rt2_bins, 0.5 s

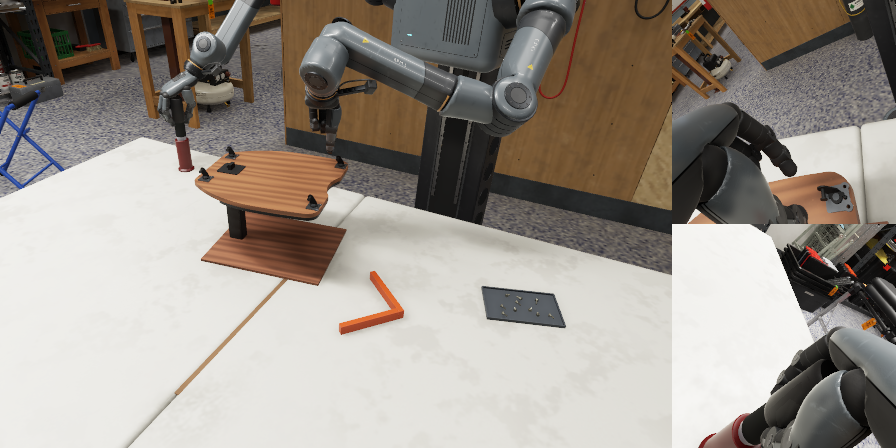R 468 -616 917, 5 -2 -100, 91 -41 5, 21, tips 17 27 123, 25 66 124, 6 63 123, -13 40 62. L 453 -60 1000, -4 0 -100, 72 70 -2, 14, tips 17 -26 123, 25 -68 125, 6 -44 74, -13 -40 67. Base. Camera 1202 561 1406, -66 -53 -54, -63 77 2

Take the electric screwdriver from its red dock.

0 128 128 125 128 128 128 195 127 117 130 129 133 130 128 132 129 128 129 127 128 128 128 128 128 128 219 128 128 128 128 128 128 128 128 128 128 128 128 128 128 128
